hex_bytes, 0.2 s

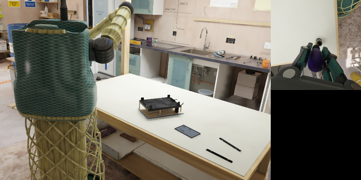R -409 529 2121, 0 100 2, -94 1 -34, 32. Base. Camera 800, 1 34 94, 100 -4 0

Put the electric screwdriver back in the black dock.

7A78F383F7F47FF866FF9800800800
